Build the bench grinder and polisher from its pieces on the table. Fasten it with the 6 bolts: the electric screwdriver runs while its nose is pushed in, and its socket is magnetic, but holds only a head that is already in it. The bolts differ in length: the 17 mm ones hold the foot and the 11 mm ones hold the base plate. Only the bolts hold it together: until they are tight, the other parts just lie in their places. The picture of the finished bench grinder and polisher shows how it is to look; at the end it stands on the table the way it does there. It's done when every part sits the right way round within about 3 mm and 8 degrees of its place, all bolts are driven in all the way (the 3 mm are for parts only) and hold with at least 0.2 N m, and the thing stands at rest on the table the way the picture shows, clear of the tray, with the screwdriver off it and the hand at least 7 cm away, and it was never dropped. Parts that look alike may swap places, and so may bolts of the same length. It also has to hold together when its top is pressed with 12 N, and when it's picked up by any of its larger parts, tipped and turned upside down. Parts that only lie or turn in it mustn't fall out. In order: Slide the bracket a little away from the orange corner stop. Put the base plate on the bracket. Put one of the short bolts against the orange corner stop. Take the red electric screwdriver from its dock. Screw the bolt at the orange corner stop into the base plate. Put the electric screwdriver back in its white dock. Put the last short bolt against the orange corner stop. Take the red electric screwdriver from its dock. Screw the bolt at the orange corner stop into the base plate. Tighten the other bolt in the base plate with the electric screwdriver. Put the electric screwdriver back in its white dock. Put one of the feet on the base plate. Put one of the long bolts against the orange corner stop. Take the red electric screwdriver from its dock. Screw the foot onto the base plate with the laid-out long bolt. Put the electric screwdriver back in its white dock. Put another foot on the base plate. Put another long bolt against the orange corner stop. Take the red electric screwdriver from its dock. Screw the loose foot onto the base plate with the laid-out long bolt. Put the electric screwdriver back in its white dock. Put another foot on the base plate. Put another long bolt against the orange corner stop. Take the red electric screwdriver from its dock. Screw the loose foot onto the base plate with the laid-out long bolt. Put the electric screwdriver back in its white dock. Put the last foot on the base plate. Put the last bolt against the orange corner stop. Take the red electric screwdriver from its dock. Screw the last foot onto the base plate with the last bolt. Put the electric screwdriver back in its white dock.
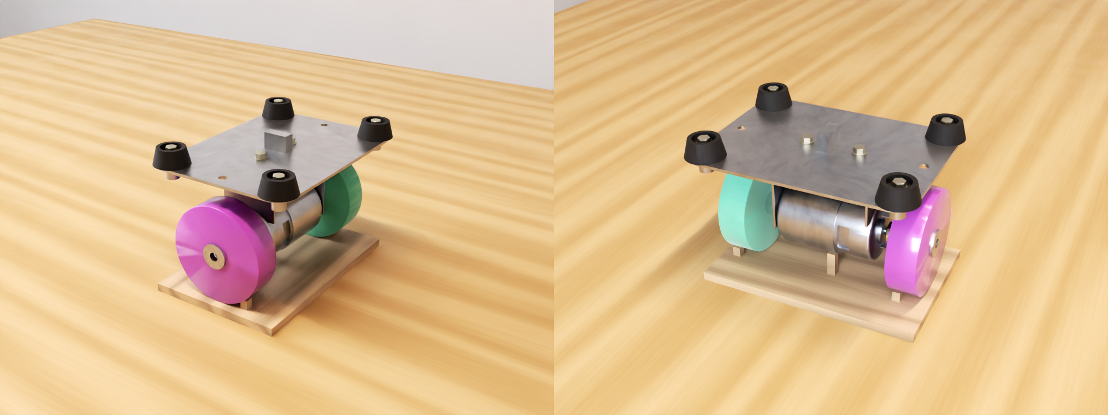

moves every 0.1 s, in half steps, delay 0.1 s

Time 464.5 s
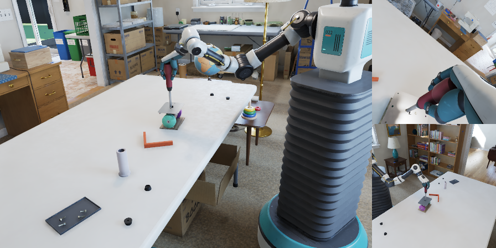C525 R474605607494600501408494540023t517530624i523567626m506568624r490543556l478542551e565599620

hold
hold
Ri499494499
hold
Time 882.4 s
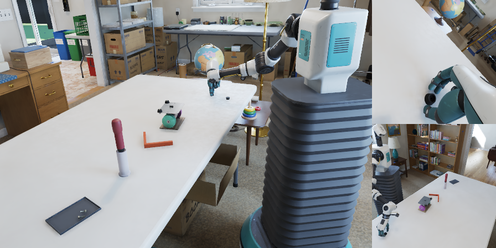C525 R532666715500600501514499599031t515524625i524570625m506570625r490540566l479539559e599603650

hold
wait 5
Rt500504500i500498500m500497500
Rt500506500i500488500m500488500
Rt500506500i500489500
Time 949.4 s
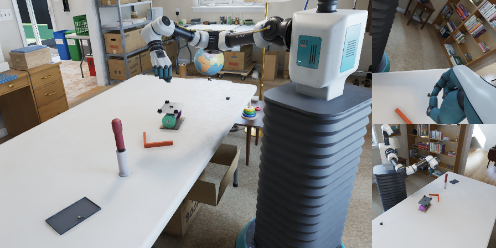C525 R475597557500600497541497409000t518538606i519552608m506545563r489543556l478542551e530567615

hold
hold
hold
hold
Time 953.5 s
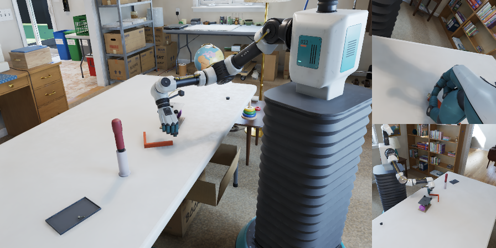C525 R479663558500600499541499409000t518538606i519552608m506545563r489543556l478542551e540600602

R512530500500500498500
R506522499
R504516499
R502508498
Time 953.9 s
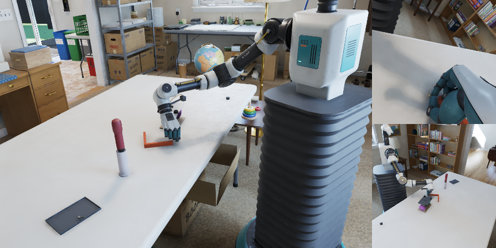C525 R480669558501600499541498409000t518538606i519552608m506545563r489543556l478542551e541603600

hold
hold
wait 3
R502498500
R502500500
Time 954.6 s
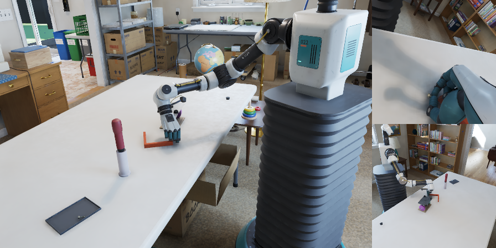C525 R480669558501600499541498409000t518538606i519552608m506545563r489543556l478542551e541604599

R502502498
R502504498
R500504498
R500504500
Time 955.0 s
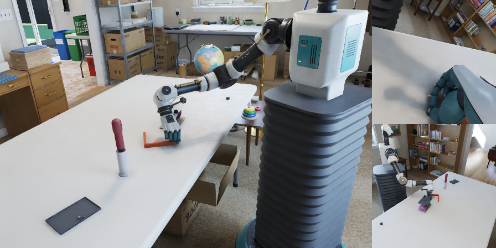C525 R480671558501600499541498409000t518538606i519552608m506545563r489543556l478542551e541604598

R502496500t500504498
hold
hold
R502496498
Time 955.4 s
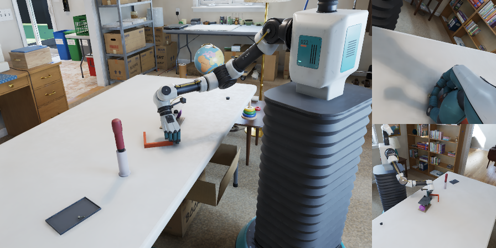C525 R480671558501600499541498409000t518538606i519552608m506545563r489543556l478542551e541604598

hold
hold
hold
R502496500t500502499i501497498
Rt500501500i500499500
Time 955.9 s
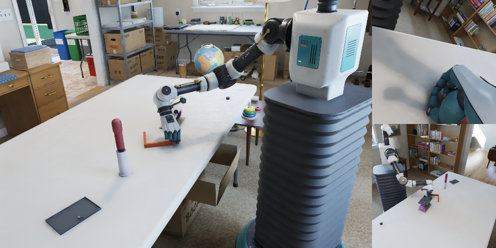C525 R480671558501600499541498409000t518538606i519552608m506545563r489543556l478542551e541604599

Rt500498500i500502500
Rt500496500i499504500
hold
Rt500501500i499504500m500500502r500499502l500499501
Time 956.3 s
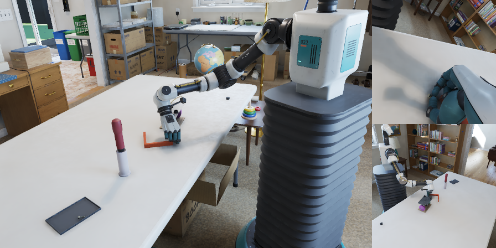C525 R480671558501600499541498409000t518535606i519555608m506545563r489543556l478542551e541604599

Rt500499500i500506500m500499507r500498506l501497503
Rm500500505l501498505
Ri500503500m500500503l500499503
Rm500500505r500500502l500500502
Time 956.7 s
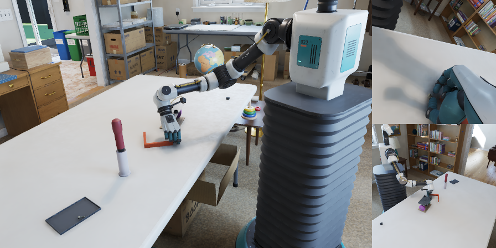C525 R480671558501600499541498409003t518534606i519561608m506544569r490541562l479539556e541604599

Rr500500502l500500502
Rm500500502
Rm500500502r500500502l500500502
hold
Rr500500502l500500502
hold
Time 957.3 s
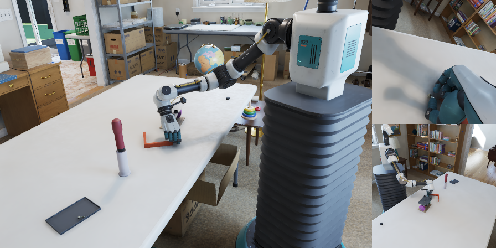C525 R480671558501600499541498409004t518534606i518561608m506544574r490541566l478539560e541604599

hold
Rl501500500
hold
R502494498
R500490498
R500480500
R498470500
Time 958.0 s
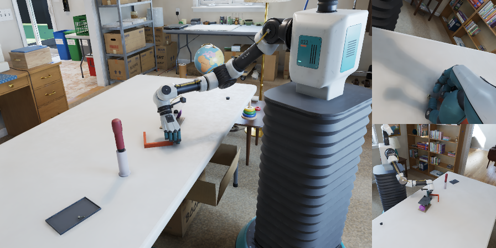C525 R480669558501600499541498409004t518534606i518561608m506544574r490541566l479539560e541603599

R496460497
R493452494
R493454494
R495462497
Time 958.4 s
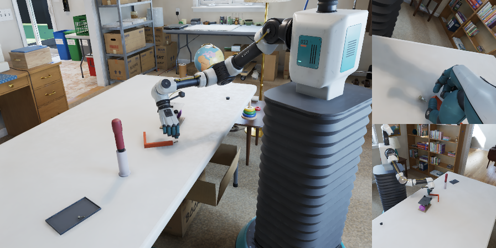C525 R478661558501600499541498409004t518534606i518561608m506544574r490541566l479539560e540600602

R496478497
hold
R502496498
hold
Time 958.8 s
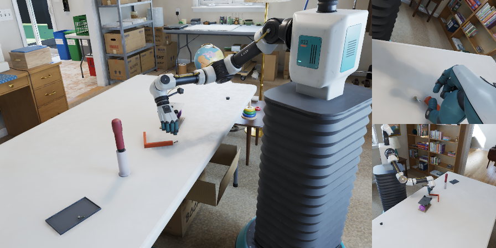C525 R478658558501600499541498409004t518534606i518561608m506544574r490541566l479539560e539599602

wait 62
Rt500499501i499501501
Rt500493508i499508510m500501507
Rt500478517i499523517m499511532
Rt500464516i502536514m499540547
Rt499465508i504532504m500553539
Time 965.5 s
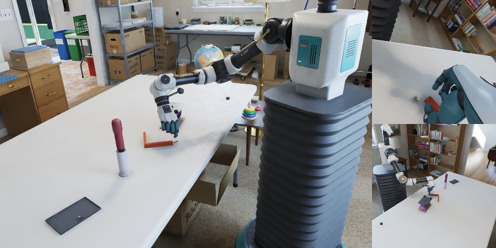C525 R478658558501600499541498409046t518511623i517587626m505556609r490541566l479539560e539599603

Rt497477500i506518498m501547517
Rt497490498m501526502
Rm501512499
hold
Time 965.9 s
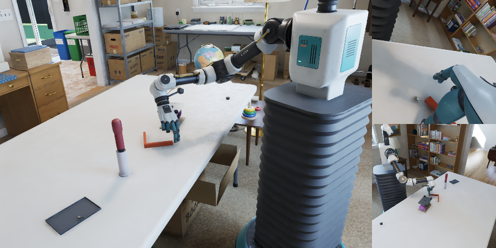C525 R478658558501600499541498409096t515489623i523602626m506605626r490541566l479539560e539599603

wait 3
Rt500501500i501503499m500498500
R496492497500502502500t500504501i501500500m500497500r500500499
R489484496502504502500t500511503i500495501m500493500r500500497l500500498
R475474493505508505500t500521504i500490502m500488501l500500497
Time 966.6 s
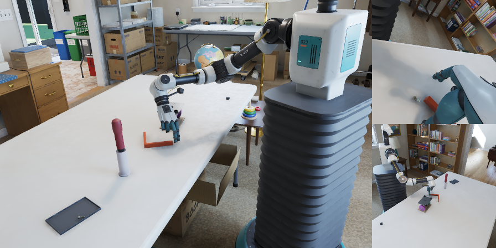C525 R476657557500600499540499408093t515493624i524599626m506603625r490541565l479539559e538598602

R461468490507514507500t501531503i499486501m500484500r500500497
R444456483508520512500t501530501i499488500m500485500r500500497l501500497
R431448480509526514500t501522498i500491499m500489499r500500497
R424440474507532514500t501513496i500493498m500492499r500500497l501501498
